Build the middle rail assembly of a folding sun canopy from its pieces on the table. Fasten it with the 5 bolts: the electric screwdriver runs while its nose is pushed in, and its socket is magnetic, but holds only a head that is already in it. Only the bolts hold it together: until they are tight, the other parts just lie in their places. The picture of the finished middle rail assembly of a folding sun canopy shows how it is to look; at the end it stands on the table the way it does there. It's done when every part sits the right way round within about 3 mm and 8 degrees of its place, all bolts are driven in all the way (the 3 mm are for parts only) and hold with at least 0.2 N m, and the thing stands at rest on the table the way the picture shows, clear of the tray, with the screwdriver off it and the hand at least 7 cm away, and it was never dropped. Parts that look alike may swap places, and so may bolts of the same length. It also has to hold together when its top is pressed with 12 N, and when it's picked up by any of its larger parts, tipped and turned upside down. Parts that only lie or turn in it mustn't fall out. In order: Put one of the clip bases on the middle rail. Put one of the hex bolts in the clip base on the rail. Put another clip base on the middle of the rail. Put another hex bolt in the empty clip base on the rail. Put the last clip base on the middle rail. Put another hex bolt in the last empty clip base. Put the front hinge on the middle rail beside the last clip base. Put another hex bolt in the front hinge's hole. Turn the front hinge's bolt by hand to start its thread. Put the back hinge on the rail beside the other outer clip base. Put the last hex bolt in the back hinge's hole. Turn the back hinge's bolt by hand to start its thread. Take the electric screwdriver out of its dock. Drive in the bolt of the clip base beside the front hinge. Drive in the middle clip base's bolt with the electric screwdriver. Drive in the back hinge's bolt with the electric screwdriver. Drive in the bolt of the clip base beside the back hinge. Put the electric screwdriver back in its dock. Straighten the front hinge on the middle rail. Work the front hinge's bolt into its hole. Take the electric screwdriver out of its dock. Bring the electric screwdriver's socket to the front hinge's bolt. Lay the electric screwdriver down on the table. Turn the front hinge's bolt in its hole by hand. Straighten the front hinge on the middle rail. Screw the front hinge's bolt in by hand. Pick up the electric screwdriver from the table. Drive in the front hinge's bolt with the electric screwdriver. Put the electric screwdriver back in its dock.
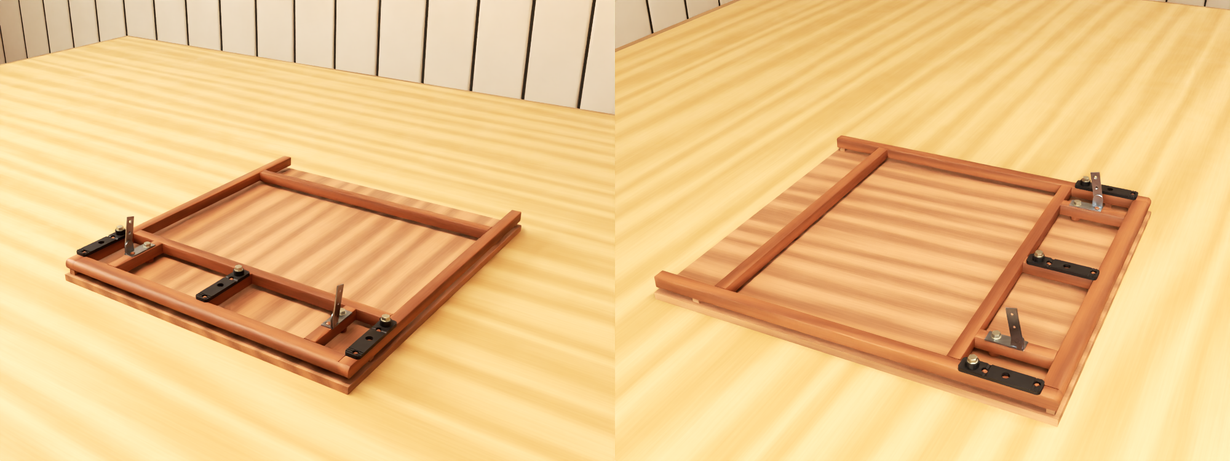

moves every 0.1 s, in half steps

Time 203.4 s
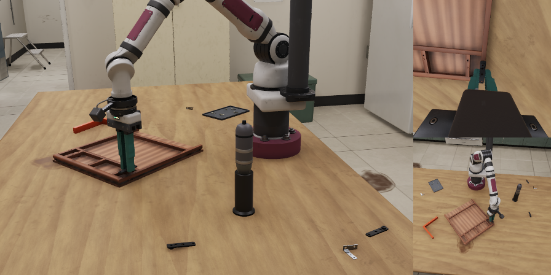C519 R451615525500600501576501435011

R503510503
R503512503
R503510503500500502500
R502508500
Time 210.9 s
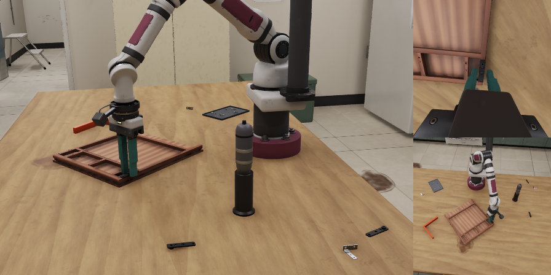C519 R452617525499600501576502435020

R506478512502494498500
R511472525505486497500
R518472545507474495500
R528474566510464490504
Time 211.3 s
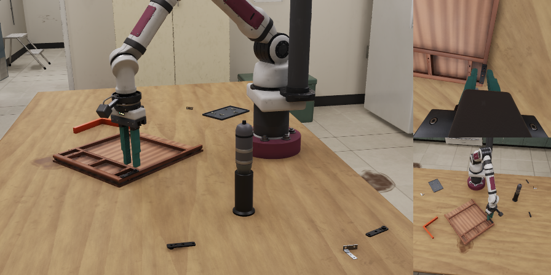C519 R454612530500600504582502443020

R534478584515452487500
R539484597516446483500
R542488604515442479500
R546488605516442477500
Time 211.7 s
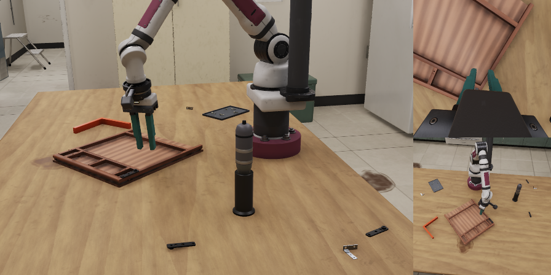C519 R462609549507599514597496477024

R546488605514442474500
R544492604511442472500
R543494606508442467500
R547496607508444465500
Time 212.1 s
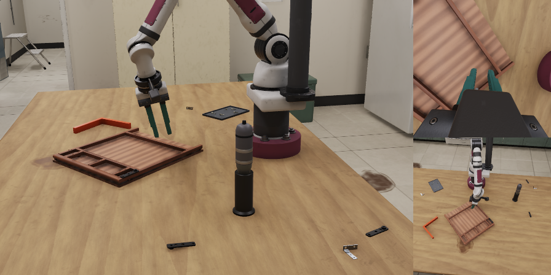C519 R471607571518595525596478518024

R547498607504444464500
R547498609500446463500
R547498607499446461500
R549498608497446458500
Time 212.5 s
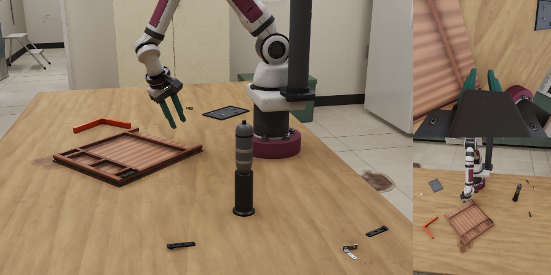C519 R481606593529589534574456552024

R547498607493448457500
R546500605490450455500
R544500602488452454500
R544502602484452453500
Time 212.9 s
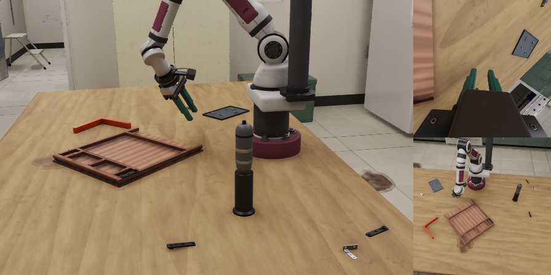C519 R491606614543582539535445576024

R544502602482454455500
R544504602478454454500
R547506601476456453500
R547508599472458453500
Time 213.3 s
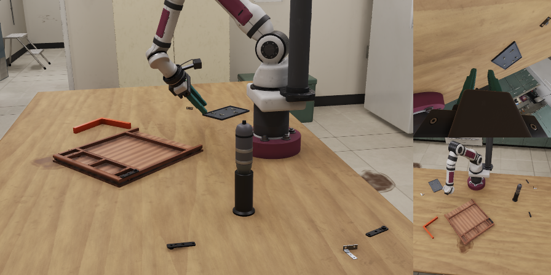C519 R500607635555573541492456589024

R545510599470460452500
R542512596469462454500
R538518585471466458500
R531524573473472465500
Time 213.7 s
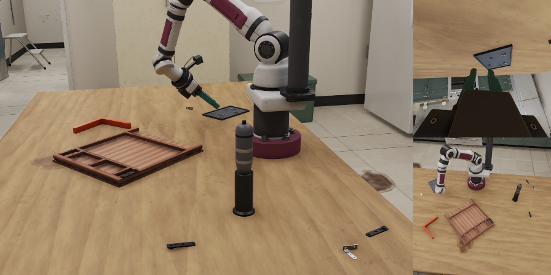C519 R509610654566563540459486590024

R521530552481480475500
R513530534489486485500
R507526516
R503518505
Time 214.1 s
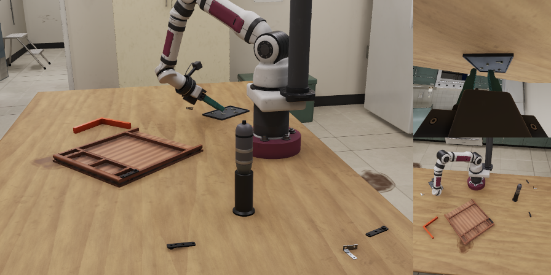C519 R513616662570559541449501586024

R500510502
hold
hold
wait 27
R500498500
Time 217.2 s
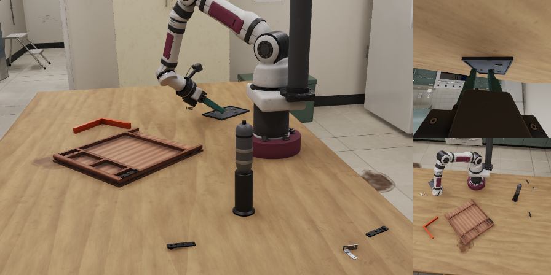C519 R513617662569559541449500586024

R500492500
R500484500500502500500
R504474501500506500500
R511470507500514500500
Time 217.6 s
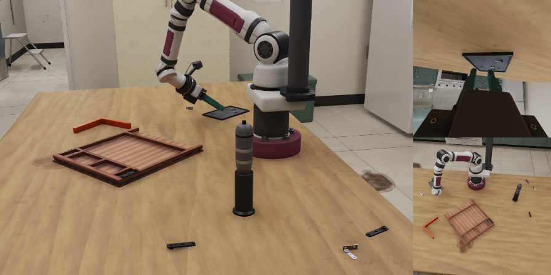C519 R513614662570559540450500587024

R520474511498524500500
R529482517498536500500
R538492523500548500500
R542502524502554500500
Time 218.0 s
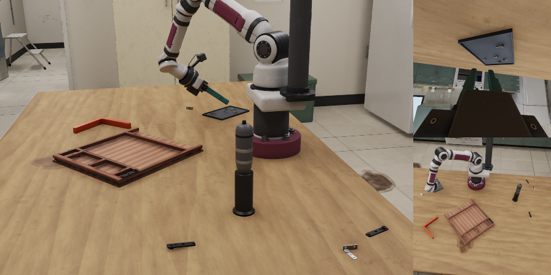C519 R519610666577560521473501596024

R540514521500548498500
R533522518500538498500
R522528511500526498500
R513528505502516498500
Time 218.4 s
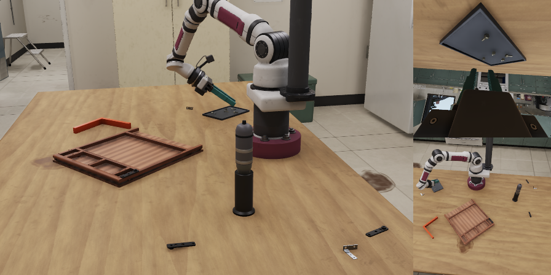C519 R525614670581559498502501600024

R506522501
R502514502
hold
hold
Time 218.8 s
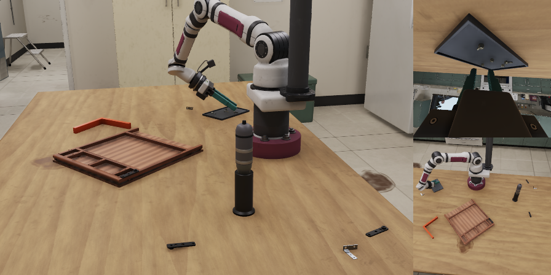C519 R526617670581558496505500600024

R500500500
hold
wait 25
R500500500500500500494
R498502500498496500500
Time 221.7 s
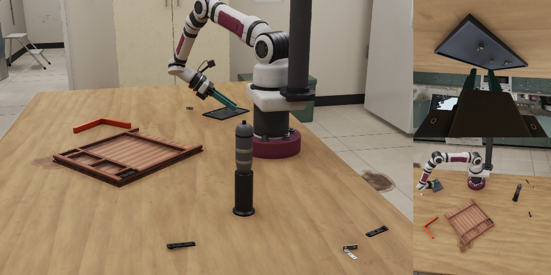C519 R526617670581559496505500600019

R498504500498490500494
R498506500500488500494
R498508500500488500500
R498510498
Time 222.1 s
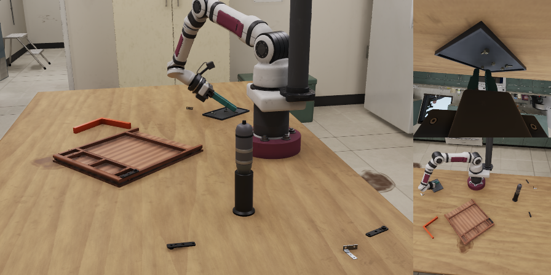C519 R526619670581558502497501600012

R500510498
R500510498
R500508500
R500506500
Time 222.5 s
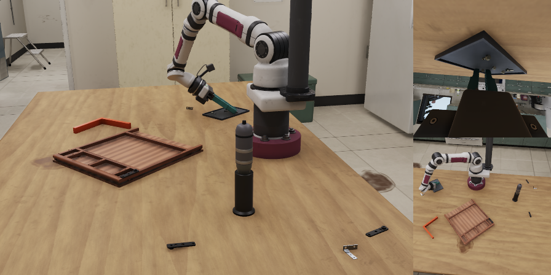C519 R526620669581558503497501600012

R500500500
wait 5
R500500500500500500496
hold
R500500500500500500496
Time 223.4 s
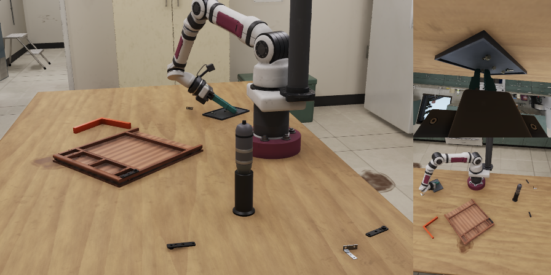C519 R526620669581558502497501600007

R500500500500500500497
hold
hold
hold
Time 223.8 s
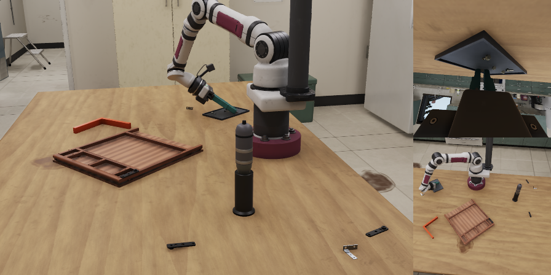C519 R526620669581558502496501600006

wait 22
R500498500
R502492502
R498484500502498502500
R489474495503496505500
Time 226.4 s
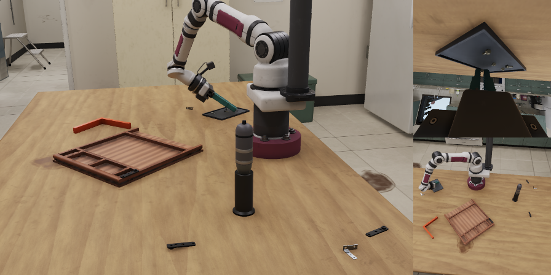C519 R526618669580559504495500600006

R474468486503492507500
R456466476503486513500
R439468463506478520500
R425476450507474524500
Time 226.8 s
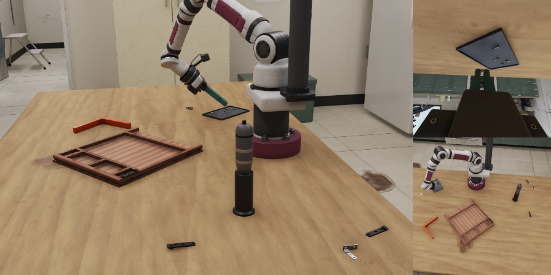C519 R515611664572567516483495598006

R417482440506472528500
R415486433505472530500
R414488427501472531500
R417490422499472531500
